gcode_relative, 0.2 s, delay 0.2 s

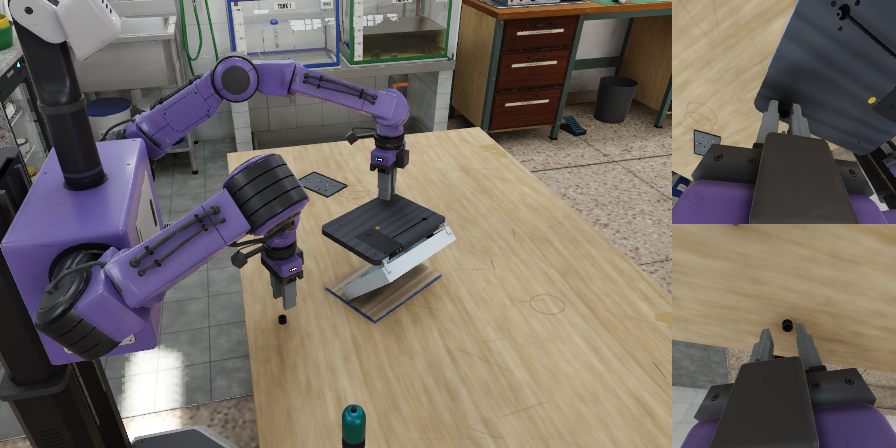R 361 44 63, 0 0 -100, 39 -92 0, 34. L 642 219 192, 0 0 -100, -66 -75 0, 18. Base. Camera 292 -844 827, 17 82 -55, 98 -22 -1

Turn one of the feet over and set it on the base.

T2 G91 G1 X0.1 Y0.0 Z-1.9 A0.0 B0.0 C0.0 S11.9
